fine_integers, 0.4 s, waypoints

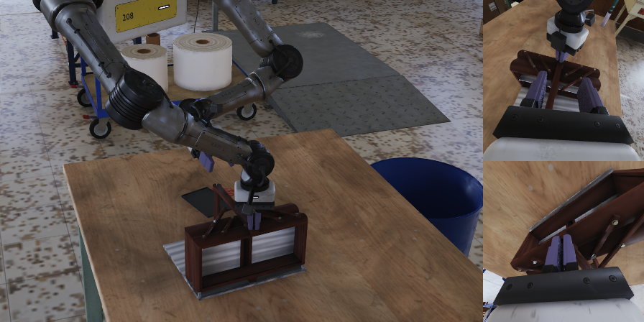R 529 -60 183, 0 0 -100, -73 -69 -1, 5. L 372 -15 277, 90 -26 -36, -28 -96 0, 54. Base. Camera 1549 -1257 1174, -59 66 -46, 74 67 2
52899,-6014,18312,-28804,12428,-51,503,37213,-1517,27663,24468,-3457,16762,5402,0,0,0

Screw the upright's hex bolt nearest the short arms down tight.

52898,-6026,18210,-19634,24442,-1,14,37215,-1481,27683,24470,-3456,16765,5402,-6,-4,-3
